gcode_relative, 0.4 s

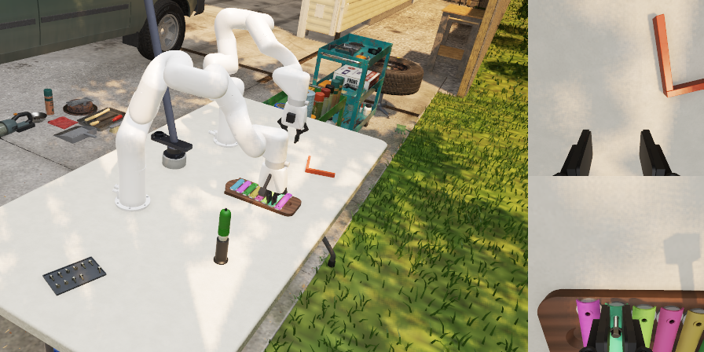R 488 -54 55, 1 9 -100, -100 -4 -1, 11. L 389 302 150, 0 0 -100, 100 4 0, 45. Camera 1058 -1475 1010, -35 80 -49, 88 46 12

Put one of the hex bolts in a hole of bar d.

T1 G91 G1 X1.1 Y-3.0 Z-3.6 A3.6 B0.1 C0.1 S7.1
